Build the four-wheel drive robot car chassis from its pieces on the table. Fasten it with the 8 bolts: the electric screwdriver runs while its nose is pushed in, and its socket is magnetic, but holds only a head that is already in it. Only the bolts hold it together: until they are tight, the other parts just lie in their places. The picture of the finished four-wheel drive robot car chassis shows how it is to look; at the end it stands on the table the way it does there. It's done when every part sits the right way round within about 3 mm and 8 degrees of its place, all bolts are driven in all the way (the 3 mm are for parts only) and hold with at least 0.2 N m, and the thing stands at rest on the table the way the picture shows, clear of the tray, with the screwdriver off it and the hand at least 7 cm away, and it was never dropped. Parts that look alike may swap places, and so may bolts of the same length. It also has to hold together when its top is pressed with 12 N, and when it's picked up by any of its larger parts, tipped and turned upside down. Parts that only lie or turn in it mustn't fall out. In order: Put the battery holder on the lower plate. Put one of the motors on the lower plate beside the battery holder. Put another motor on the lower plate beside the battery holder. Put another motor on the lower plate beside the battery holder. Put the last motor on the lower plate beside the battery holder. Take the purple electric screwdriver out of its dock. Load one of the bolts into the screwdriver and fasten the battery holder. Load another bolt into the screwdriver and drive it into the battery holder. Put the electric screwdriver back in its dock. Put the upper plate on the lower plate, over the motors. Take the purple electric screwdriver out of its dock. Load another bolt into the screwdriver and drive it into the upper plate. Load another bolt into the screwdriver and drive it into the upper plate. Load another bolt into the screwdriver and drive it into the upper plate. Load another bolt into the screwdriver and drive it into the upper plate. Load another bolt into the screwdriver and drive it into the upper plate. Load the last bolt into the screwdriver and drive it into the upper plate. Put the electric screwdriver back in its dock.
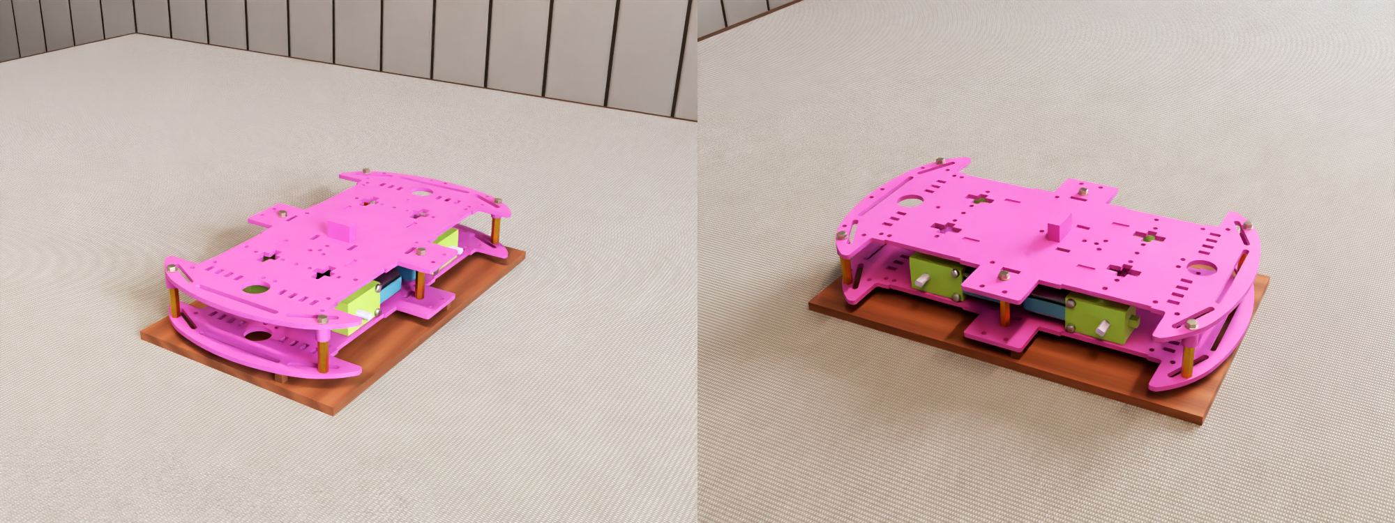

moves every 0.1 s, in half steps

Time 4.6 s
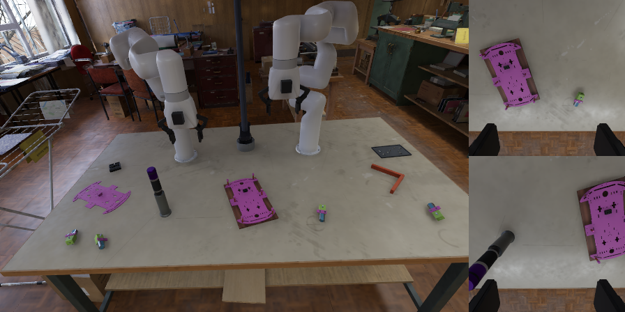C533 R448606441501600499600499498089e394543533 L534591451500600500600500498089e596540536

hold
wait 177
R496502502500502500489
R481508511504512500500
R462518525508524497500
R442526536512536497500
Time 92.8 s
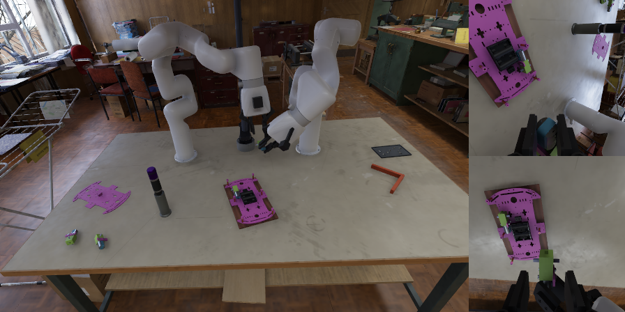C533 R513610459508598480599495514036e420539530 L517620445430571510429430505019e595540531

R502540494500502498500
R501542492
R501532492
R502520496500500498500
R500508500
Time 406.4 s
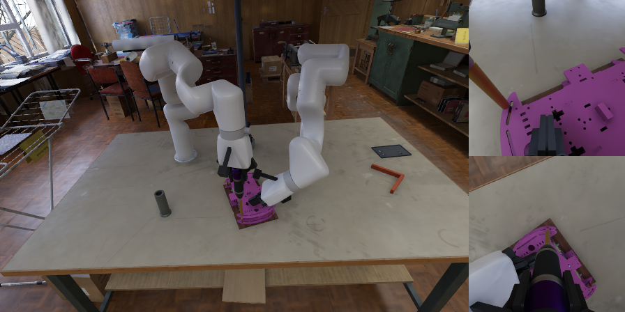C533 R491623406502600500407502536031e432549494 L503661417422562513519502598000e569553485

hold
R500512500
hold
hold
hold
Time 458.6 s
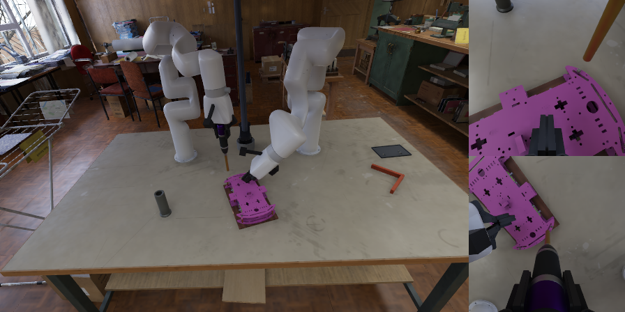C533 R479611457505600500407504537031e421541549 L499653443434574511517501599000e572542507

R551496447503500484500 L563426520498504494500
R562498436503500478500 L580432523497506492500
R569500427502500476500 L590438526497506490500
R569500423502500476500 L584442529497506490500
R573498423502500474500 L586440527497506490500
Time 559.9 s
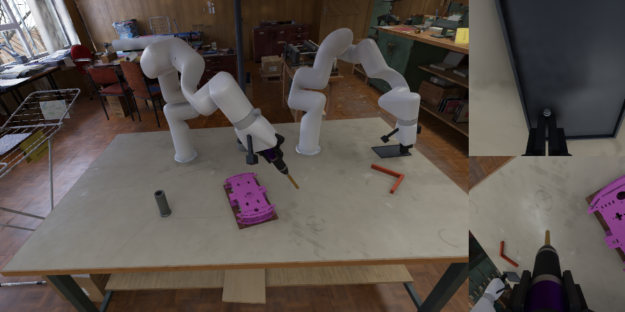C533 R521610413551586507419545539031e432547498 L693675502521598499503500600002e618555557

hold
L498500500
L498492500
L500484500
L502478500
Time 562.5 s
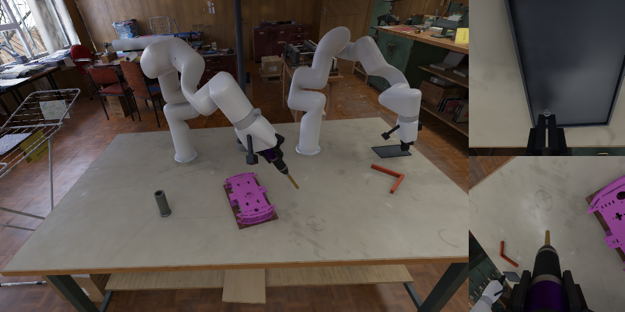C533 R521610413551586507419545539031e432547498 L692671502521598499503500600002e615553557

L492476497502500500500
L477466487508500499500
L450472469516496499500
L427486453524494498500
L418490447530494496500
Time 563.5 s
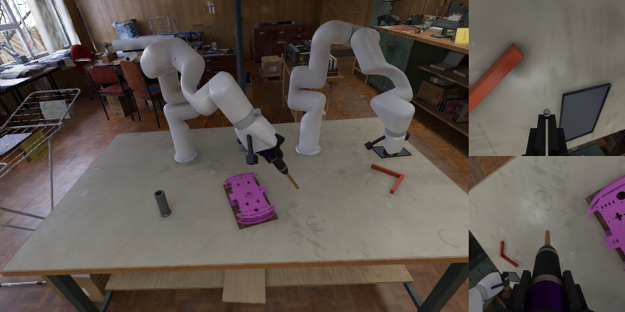C533 R521610413551586507419545539031e432547498 L657663481522591535494465594002e600541530

L410492444514490505500
L412494442512490507500
L410494440509490509500
L410492438505490510500
L410494440501490512500
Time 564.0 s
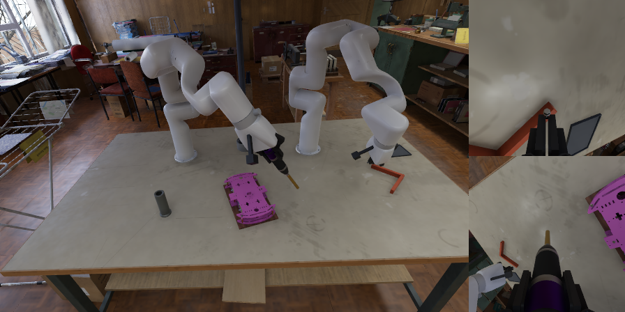C533 R521610414551586507419545539031e432547498 L634661466513588545488457589002e587540513

L408492436497490514500
L404488438495490516500
L406484444493490516500
L404484444489490519500
L408488446487490521500
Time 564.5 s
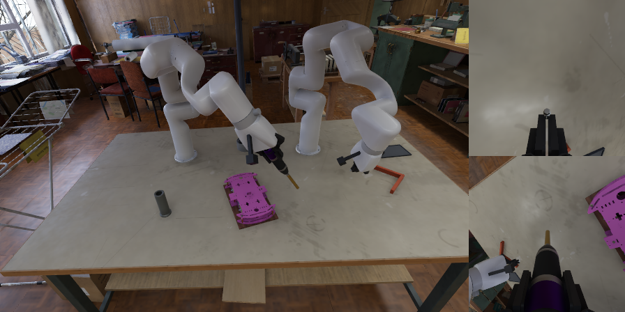C533 R521610413551586507419545539031e432547498 L609659451497591540486460590002e582541509

L410490444485490523500
L412490440482490525500
L416488439478490527500
L418488441474492528500
L418490441472492530500
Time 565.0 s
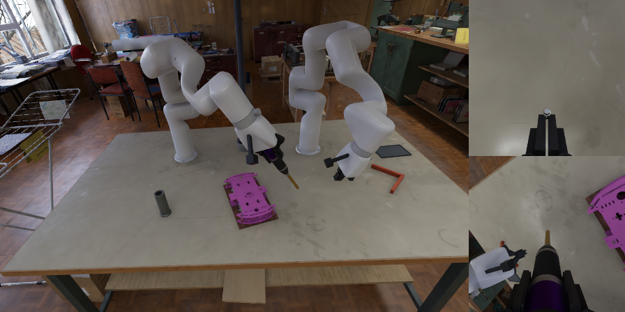C533 R521610413551586507419545539031e432547498 L586657437474594523487472595002e581541509

L418492443472492530500
L424494445472494530500
L431494448472494528500
L431490450472494528500
L431486452472494528500
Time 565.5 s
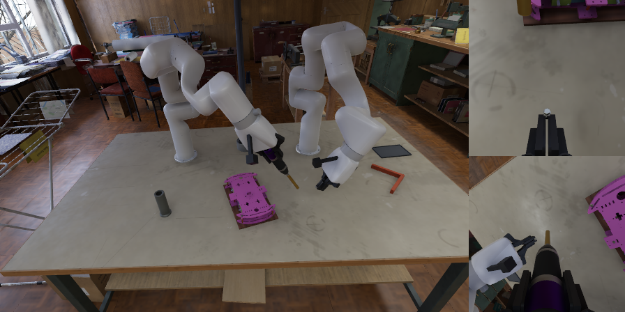C533 R521610413551586507419545539031e432547498 L567655425452588503487490599002e579541508

L431488458477494522500e484502497
L434488466483496515500
L442488478489498509500
L461492488
L476494496
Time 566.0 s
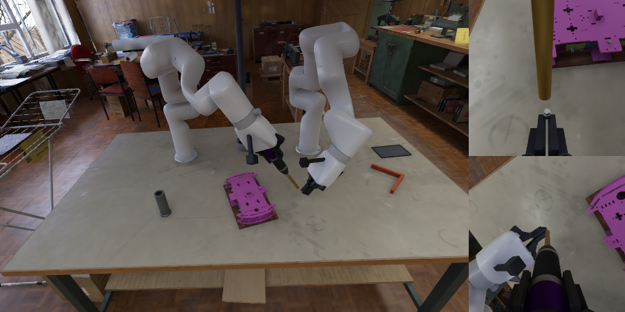C533 R521610413551586507419545539031e432547498 L551653418442581491485500599002e576541508

hold
L504498498
hold
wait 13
L498498500
L494492498
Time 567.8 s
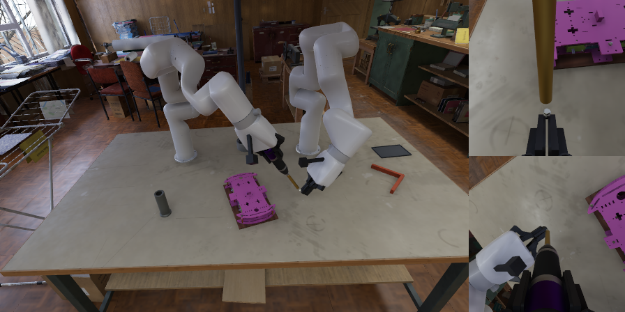C533 R521610413551586507419545539031e432547498 L551653418442581491485500599002e576541508

L490486499502500500500
L490484499
L492486499
L494490498
L496494498
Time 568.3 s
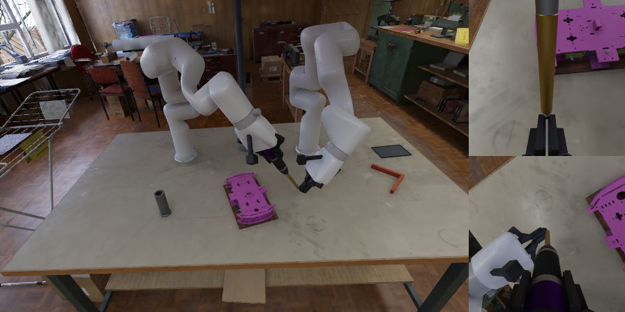C533 R521610413551586507419545539031e432547498 L549650417442581491484500599002e578541510

hold
hold
L500498500
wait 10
L500500498
L502502498
L500500498
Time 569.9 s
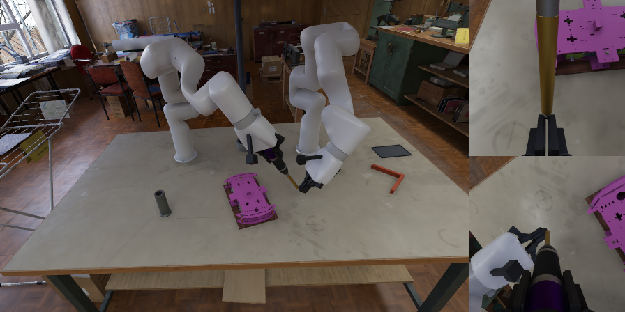C533 R521610413551586507419545539031e432547498 L549649417442581491485499599002e577541509

R500500500502502500500 L498498500
R500498500512520501500
R500498500524540504500
R502500500530550504500 L500498500
R500498500530552504500
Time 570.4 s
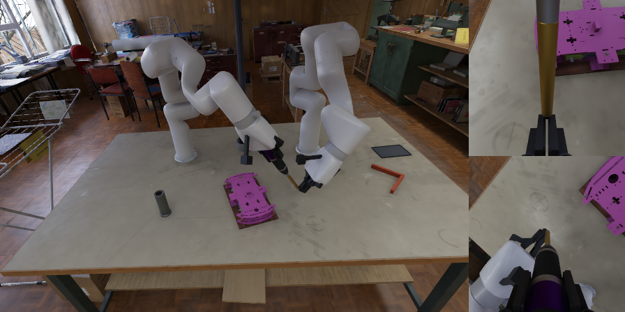C533 R521610413551586507431536563031e433547498 L548649417442581491485499599002e578541510

R498498500530552504500 L502498502
R500498502530552504500
R498498500532552504500
R498498500532552506500 L500500502
R500498500530550506500
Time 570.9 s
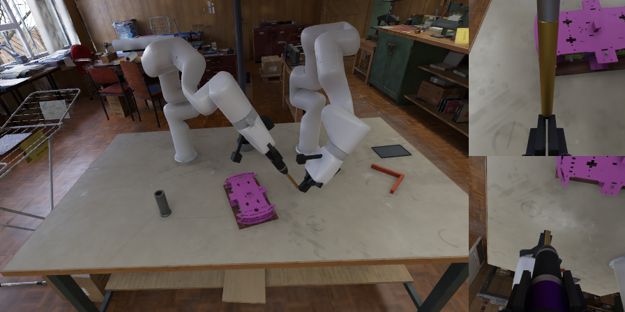C533 R521610414551586507469511594031e433547499 L548649417442581491485499599002e578541510

R500498500528546504500
R498498500514522501500
R500498502500496500500
R502496502492484499500
R500498502494486498500 L500498500
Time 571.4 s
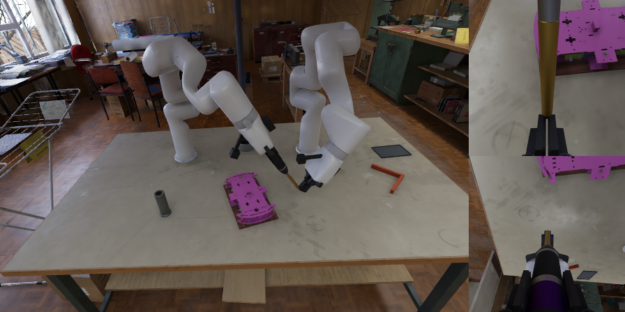C533 R521610414551586506483503599031e434547499 L549649418442581491485499599002e578541510

R498498500498492498500
R498498500500496500500
hold
hold
hold
L500500500
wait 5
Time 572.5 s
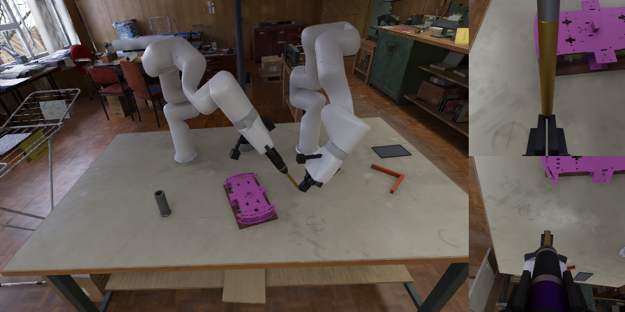C533 R521610414551586507480504598031e434547499 L548649418442581491485499599002e579540510

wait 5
L500498500
hold
L498500500500500500514
L498500500500500500507
hold
hold
hold
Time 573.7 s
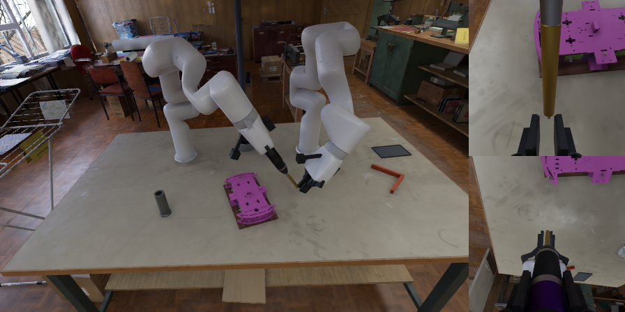C533 R521610414550586507480504598031e434547499 L548649418442581491484499599012e579540511

R500498500
R498494500 L504496500
R492486499 L510486501
R486478497 L516478503
R484476495 L518478503
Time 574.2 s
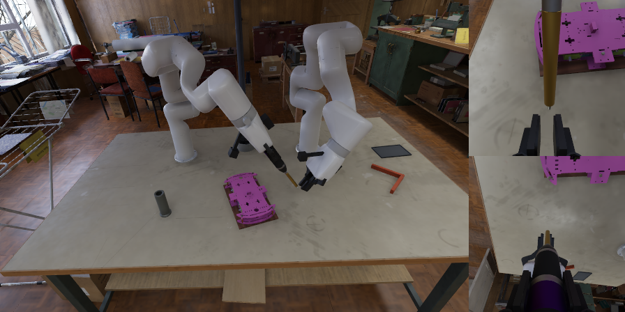C533 R520608414550586507480504598031e433547499 L550646418442581491484500599013e581540513

R490482499 L514484503
L508490499
hold
L500500500
hold
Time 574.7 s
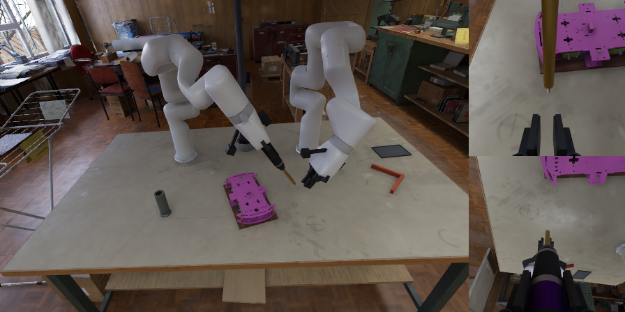C533 R519605413550586507480504598031e433547500 L552644418442581491485499599013e584540514

hold
hold
hold
hold
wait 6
R496498500498498500500 L496500500500500500487
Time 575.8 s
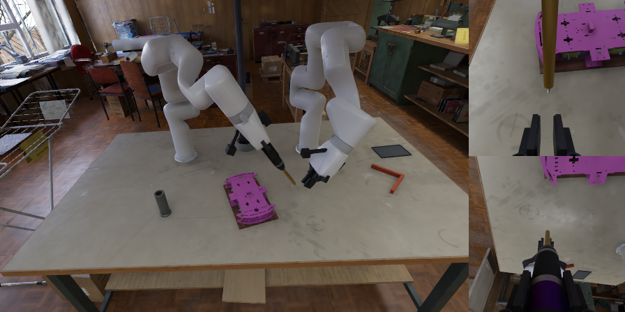C533 R519606413550586507479504598031e433547500 L552644418442581491484499599013e584540514

R484500507496490504500 L478504499
R471504516493478508500 L456508501
R456506525489466515500 L434512500500500500500
R444508532485456519500 L420514497
R440508532483452521500 L410518498
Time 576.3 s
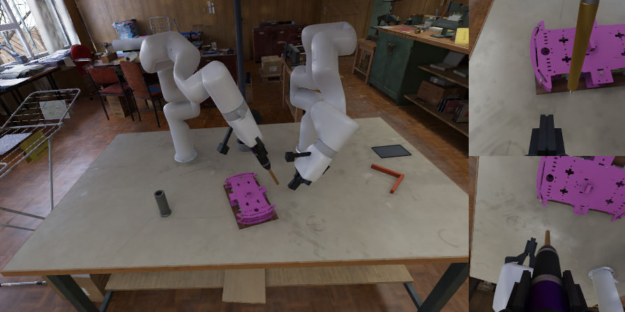C533 R508607419537592510452509588031e431545503 L537647418442581491484499599000e579540512

R438510534483452523500 L406520496
R440512536483452523500 L406522496
R440510536481450523500 L406520496e443514486
R442512536481450523500 L406520498
R444510534483452523500 L408520498
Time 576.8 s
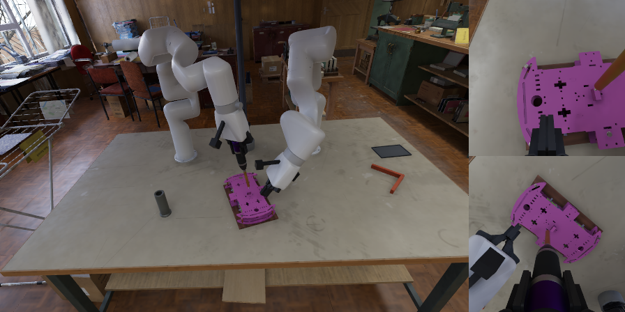C533 R494611427515599506420508560031e427541513 L514652417442581492485499599000e565544507

R448520531485456521500 L430534497
R454528527487462517500 L450546499
R473532516493478510500 L478546499
R492530505 L496534500
R502520502 L502518500
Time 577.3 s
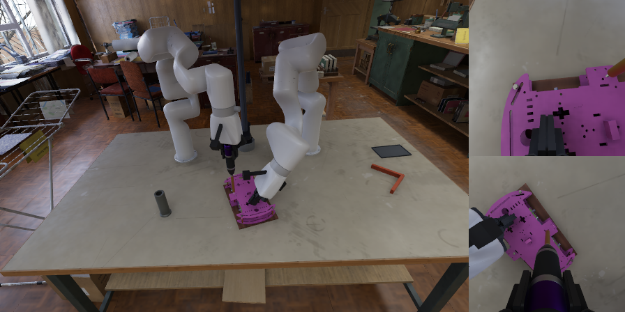C533 R485619433501600499407501537031e425540520 L503662417442581491484499599000e554549502

R500506500
hold
hold
hold
hold
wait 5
